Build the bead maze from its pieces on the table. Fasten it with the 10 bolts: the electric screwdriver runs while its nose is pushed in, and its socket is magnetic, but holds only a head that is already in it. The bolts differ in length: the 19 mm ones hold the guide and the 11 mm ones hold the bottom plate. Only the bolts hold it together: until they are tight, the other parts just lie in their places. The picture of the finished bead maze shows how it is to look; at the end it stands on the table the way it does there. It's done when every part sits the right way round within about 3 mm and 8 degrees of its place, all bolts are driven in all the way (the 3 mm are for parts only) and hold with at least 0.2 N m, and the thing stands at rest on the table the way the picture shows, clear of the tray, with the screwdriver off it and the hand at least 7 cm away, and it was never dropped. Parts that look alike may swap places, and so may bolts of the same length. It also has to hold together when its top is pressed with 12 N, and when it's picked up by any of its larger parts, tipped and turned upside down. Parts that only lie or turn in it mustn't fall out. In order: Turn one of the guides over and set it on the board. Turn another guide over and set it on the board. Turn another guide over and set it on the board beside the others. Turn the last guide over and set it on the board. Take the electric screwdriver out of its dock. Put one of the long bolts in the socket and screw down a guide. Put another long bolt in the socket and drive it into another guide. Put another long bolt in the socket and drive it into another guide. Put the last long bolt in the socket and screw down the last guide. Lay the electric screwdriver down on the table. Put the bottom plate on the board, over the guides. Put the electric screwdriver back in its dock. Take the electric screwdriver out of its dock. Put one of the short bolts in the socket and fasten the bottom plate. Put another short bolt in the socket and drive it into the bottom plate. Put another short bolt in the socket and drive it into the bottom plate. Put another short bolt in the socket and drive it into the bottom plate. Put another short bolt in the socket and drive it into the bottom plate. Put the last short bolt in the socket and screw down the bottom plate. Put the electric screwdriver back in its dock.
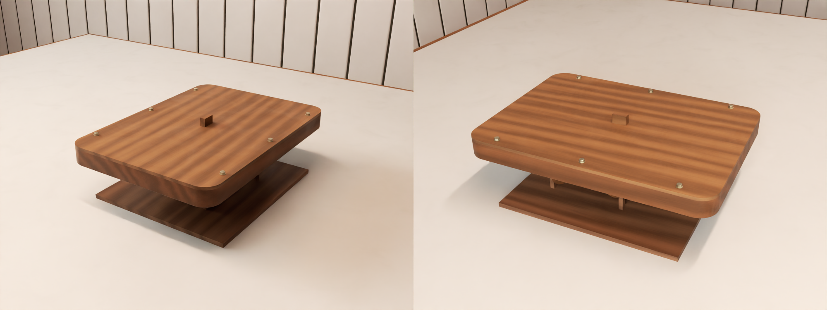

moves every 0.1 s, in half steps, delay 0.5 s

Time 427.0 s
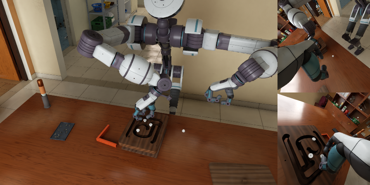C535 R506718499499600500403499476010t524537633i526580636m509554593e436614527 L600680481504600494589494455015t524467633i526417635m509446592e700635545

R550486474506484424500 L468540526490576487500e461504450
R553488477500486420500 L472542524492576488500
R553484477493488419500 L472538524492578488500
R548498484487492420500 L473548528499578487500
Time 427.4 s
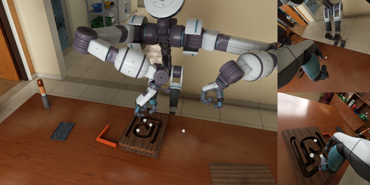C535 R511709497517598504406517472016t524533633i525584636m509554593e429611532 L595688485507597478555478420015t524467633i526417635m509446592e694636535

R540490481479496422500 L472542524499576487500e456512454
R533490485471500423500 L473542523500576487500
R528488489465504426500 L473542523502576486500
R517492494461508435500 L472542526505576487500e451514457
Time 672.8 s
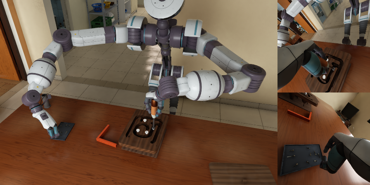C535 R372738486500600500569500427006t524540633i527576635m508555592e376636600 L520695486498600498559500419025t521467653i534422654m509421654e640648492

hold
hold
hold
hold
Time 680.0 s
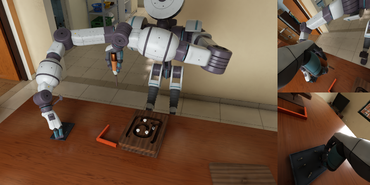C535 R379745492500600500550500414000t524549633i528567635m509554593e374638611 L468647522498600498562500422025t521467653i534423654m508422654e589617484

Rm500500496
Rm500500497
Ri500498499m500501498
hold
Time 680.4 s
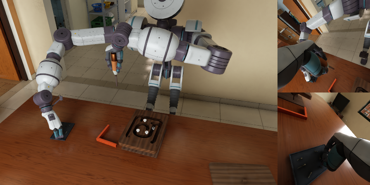C535 R379745492500600500550500414000t525550633i528566635m509553589e374638611 L468647522498600498562500422025t521467653i534423654m508422654e589617484

Rm500501500
hold
Rm500500501
hold
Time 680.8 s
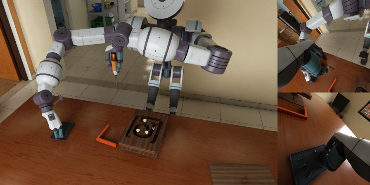C535 R379745492500600500550500414000t524550633i528566635m509554583e374638611 L468647522498600498562500422025t521467653i534423654m508422654e589617484

hold
hold
hold
hold
hold
hold
hold
hold
hold
hold
hold
hold
hold
Rt501502499
hold
hold
hold
hold
hold
hold
hold
hold
hold
hold
hold
hold
hold
hold
hold
hold
Lt502473491
hold
Lt502473492
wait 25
Lt501473492
hold
hold
Lt502473492
hold
hold
hold
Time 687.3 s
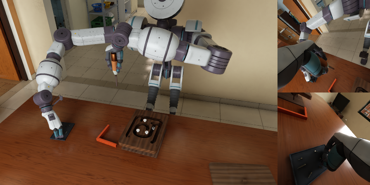C535 R379745492500600500550500414000t524550633i528566635m509555584e374638611 L468647522498600498562500422025t521467653i534423654m508422654e589617484

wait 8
Rt500502499
hold
hold
Lm500516493
R500498500 Lt503473492
R500494500m500500499
R500478500
R501464502t500503499m500501498
R501468502
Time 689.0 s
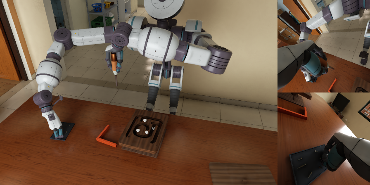C535 R379745492500600500550500414000t524550633i528566635m509555584e374638611 L468647522498600498562500422025t520467653i534423654m508422654e589617484

Rt500502499
R500498500
hold
hold
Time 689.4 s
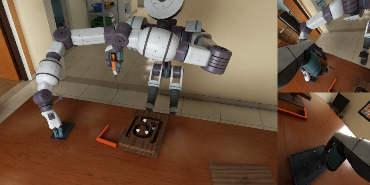C535 R379743492500600500550500414000t524550633i528566635m509555583e374638612 L467647522498600498562500422025t521468653i534423654m509422654e589617484

R500496500
R508474503499492498500m500499501 L502492508496500500500
R520450504499482498500 L501488513492500497500
R540436510498466496500 L501488513492500497500
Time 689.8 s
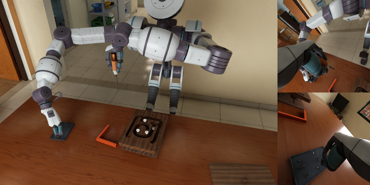C535 R379740492500600500550500414000t524550633i528566635m509556582e373636613 L468647522498600498562500422025t521468653i534423654m509422654e589617484

R562440515497448495500
R577448519494434492500
R585452518490428489500e502498477
R585454522486426484500
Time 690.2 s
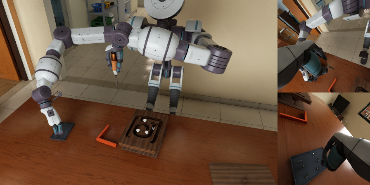C535 R380737492501600499553499415000t524550633i528566635m509555582e373636614 L468646523499600497562498421025t521468653i534423654m509422654e589617484

R584454525483424482500
R581452526478426477500
R581456526475428474500
R578460525471432471500
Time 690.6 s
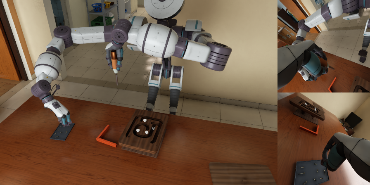C535 R393724495505600496581494441000t524550633i528566635m509555583e373635615 L468645524500600494562495422025t521468653i534423654m509422654e588614484

R578460525469434471500e507510472
R574460527467436467500
R570460527463440464500
R569470530464442460500
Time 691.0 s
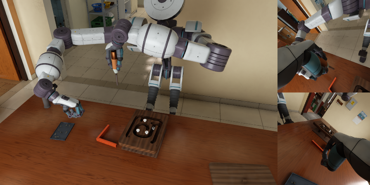C535 R410715500521597488597478491000t524550633i528566635m509555583e374636611 L468645524500600494562495422025t521468653i534423654m509422654e588615484

R568466528460444457500
R566468529459448455500e506520471
R565468529460450452500 Lt503473492
R564468532459454451500
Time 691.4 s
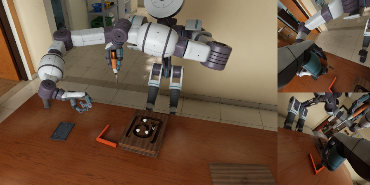C535 R426705505547586481584463540000t524550633i528566635m509555583e375638607 L468645524500600494562495422025t521468653i534423654m509422654e588613485

R561468531458456449500
R558474535459460446500
R556474531461462445500e513530467
R555476527469468453500
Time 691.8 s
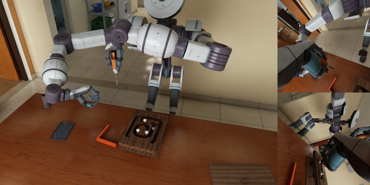C535 R441698511576562482550461577000t524550633i528566635m509555583e376643602 L468645524500600494562496422025t521468653i534423654m509422654e588614484

R554480521476476463500
R551488516485486478500
R546490509492494488500
R535492504
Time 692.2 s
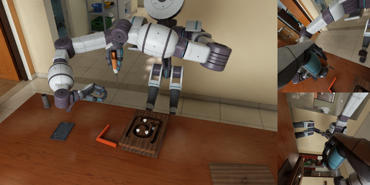C535 R454690518596527495512476596000t524550633i528566635m509555583e377649597 L468645524500600494562496422025t521468653i534423654m509422654e588614484

R523498502
R510500502
Li498511496
hold
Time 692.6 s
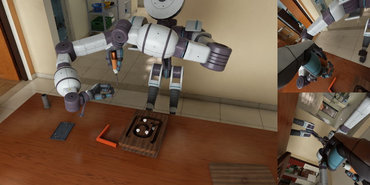C535 R465685522600505507494491599000t524550633i528566635m509555583e380654592 L468645524500600494562496422025t521468653i534423654m509422654e588614484

R500500500 Lm499516492
Lt502473492
hold
hold
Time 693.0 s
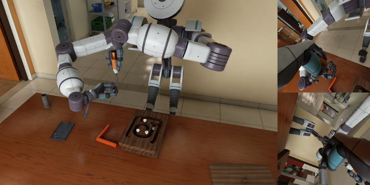C535 R469685523600504507493491599000t524550633i528566635m509555583e380654591 L468645524500600494562496422025t521468653i534423654m509422654e588614484

hold
hold
hold
hold
hold
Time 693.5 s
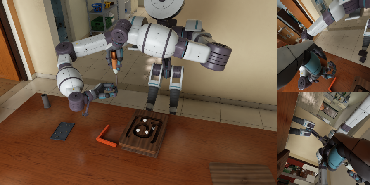C535 R469685523600504507493491599000t524550633i528566635m509555583e380654591 L468645524500600494562496422025t521468653i534423654m509422654e588614484

L500502500
L502510499
L501518497
L503522496
L501520497
L502514499i499511497
hold
L500500500
hold
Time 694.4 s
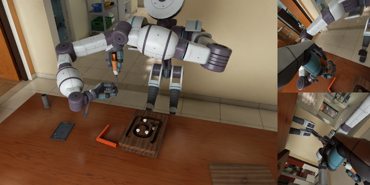C535 R469685523600504507493491599000t524550633i528566635m509555583e380654591 L468648523500600494562495422025t521468653i534423654m509422654e589615484

hold
hold
hold
L500502500
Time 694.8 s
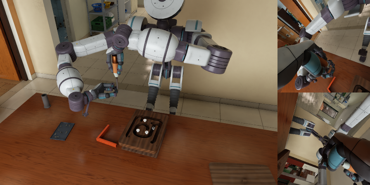C535 R469685523600504507493491599000t524550633i528566635m509555583e380654591 L468651523500600494562496422025t521468653i535423654m509422654e589617484

L501508502
L501512502
L500512500
R500498500 L500510500
L500510500
L502508499
L502508499
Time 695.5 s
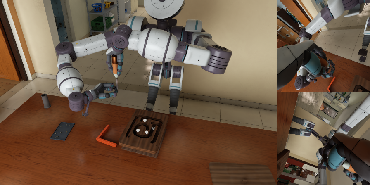C535 R469685523600504507493491599000t524550633i528566635m509555583e380654591 L468652523500600494562496422025t521468653i535423654m509422654e589618484

hold
Lm499515493
L500508500
hold
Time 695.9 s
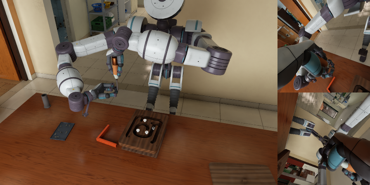C535 R469685523600504507493491599000t526549633i528566635m509555583e380654591 L468654523500600494562496422025t521468653i535423654m509422654e589618484

L501508502
hold
Rt497502499 L500508500
L500508500
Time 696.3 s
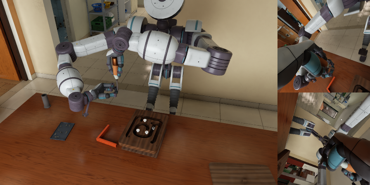C535 R469685523600504507493491599000t526550633i528566635m509555583e380654591 L468654523500600494562496422025t521468653i535423654m509422654e590619483

hold
L500508500
hold
L500510500
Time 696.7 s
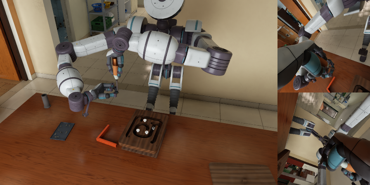C535 R469685523600504507493491599000t526549633i528567636m509555583e380654591 L468655523499600494562496422025t521468653i535423654m509422653e590619483

hold
hold
hold
hold
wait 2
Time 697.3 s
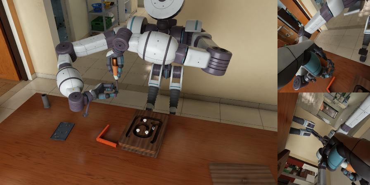C535 R469685523600504507493491599000t526549633i528567636m509555583e380654591 L468655523499600494562496422025t521468653i535423654m509422653e589619483

Le498524496
Re499492498 L503502501
L503498501
L500488500
L500492500
L500492500
Ri501497498
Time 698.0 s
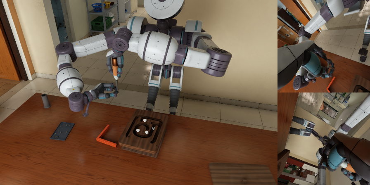C535 R469685523600504507493491599000t526549633i528567636m509555583e380655591 L468655523499600494562496422024t521468653i535423654m509422653e589620483

L500502500
L500508500t503473492
L500510500
L500510500
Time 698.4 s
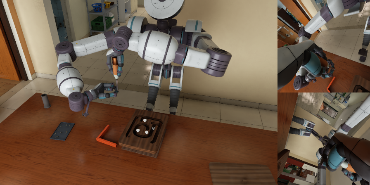C535 R469684523600504507493491599000t525549633i528567636m509555583e380654591 L468653523500600494562496422025t521468653i535423654m509422654e589620483

L500508500
hold
L500502500m499515494
L500498500i497511496
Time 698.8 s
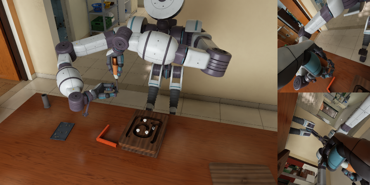C535 R469685523600504507493491599000t525549633i528567635m509555583e380654591 L468654523500600494562496422025t521468653i535423654m509422653e589621483

L500492500
L502486499
L500476500
L500466500t502473492
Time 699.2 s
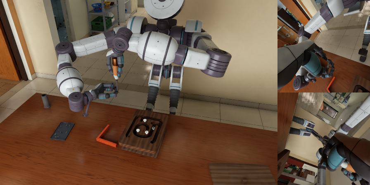C535 R469685523600504507493491599000t526549633i528567635m509555583e380654591 L468655523500600494562496422025t521468653i535423654m509422653e589621483

R501502502 L501466502
L501476502
L500486500
hold
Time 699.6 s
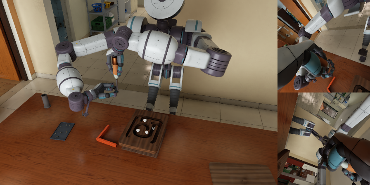C535 R469684523600504507493491599000t524549633i528567635m509555583e380654591 L468653523500600494562496422025t522468653i534423654m509422654e589620483

L500496500
hold
R500500500
L500500500
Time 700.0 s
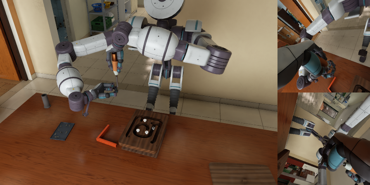C535 R469685523600504507493491599000t524550633i528566635m509555583e380654591 L468647523500600494562496422025t522468653i534423654m509422654e588617484

L499510498
L497518499
L498520501
L500514500
R500498500
hold
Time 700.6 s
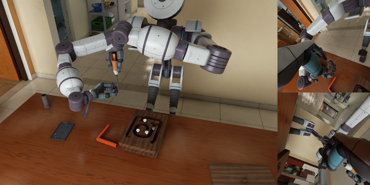C535 R469685523600504507493491599000t524550633i528566635m509555583e380654591 L468647523500600494562496422025t522468653i534423654m509422654e588617484

L501498502
hold
Lt501473492
L500502500
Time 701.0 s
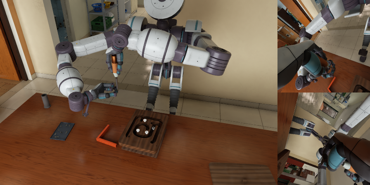C535 R469685523600504507493491599000t524550633i528566635m509555583e380654591 L468651523500600494562496422025t522468653i534423654m509422654e588619483

L500506500
L500510500
L500510500t502473492
Rt501502500 L500512500
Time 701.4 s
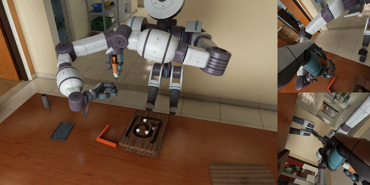C535 R469684523600504507493491599000t524550633i528566635m509555583e380653591 L468651523500600494562496422025t522468653i534423654m509422654e588619483

L500512500
hold
Rt499502499
L500504500
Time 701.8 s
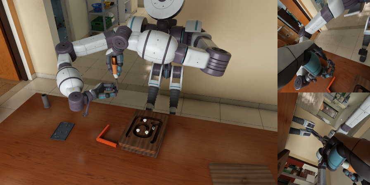C535 R469685523600504507493491599000t524550633i528566635m509555583e380654591 L468653523500600494562496422025t521467653i534423654m509422654e588620483

L500506500
hold
L502506499
L502508499
hold
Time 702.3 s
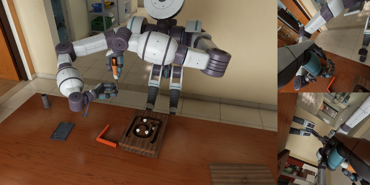C535 R469685523600504507493491599000t525550633i528566635m509555583e380654591 L468654523500600494562496422025t521468653i534423654m509422654e589621483

Rt497501499 L500506500
Rt498501499i500498499 L500506500
hold
L500508500
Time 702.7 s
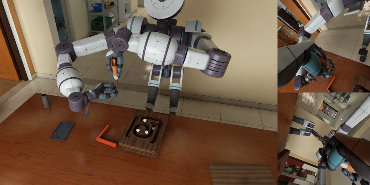C535 R469685523600504507493491599000t526550633i528566635m509555583e380654591 L468655523500600494562496422025t521468653i534423654m509422654e589621483

Rt498502500
hold
L500508500
hold
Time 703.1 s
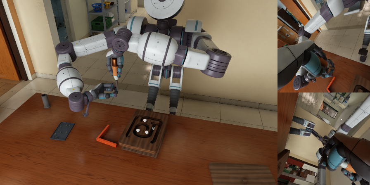C535 R469685523600504507493491599000t526550632i528566635m509555583e380654591 L468655523499600494562496422025t521468653i534423654m509422654e589621483

hold
hold
hold
hold
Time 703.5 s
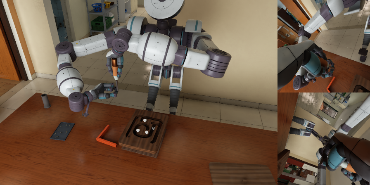C535 R469685523600504507493491599000t526550633i528566635m509555583e380654591 L468655523499600494562496422025t521468653i534423654m509422654e589622483

Le499520498
L501504502
L500498500
L502496499
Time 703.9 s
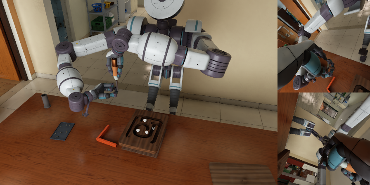C535 R469685523600504507493491599000t526550633i528566635m509555583e380654591 L468655523499600494562496422025t521468653i534423654m509422654e589622483

L500490500
L501490502
hold
Rt499502499 L500498500
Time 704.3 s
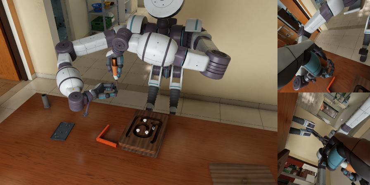C535 R469685523600504507493491599000t526550633i528566635m509555583e380652591 L468655523499600494562496422025t521468653i534423654m509422654e588623483

L499504498
L499508498
L502510499
L503510501
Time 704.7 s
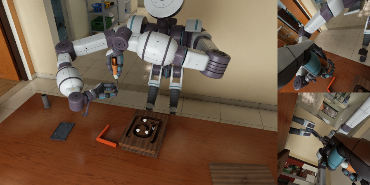C535 R469684523600504507493491599000t525550633i528566635m509555583e380652591 L468653523500600494562496422025t521468653i534423654m509422654e588623483

hold
L500504500
L500500500
L500496500
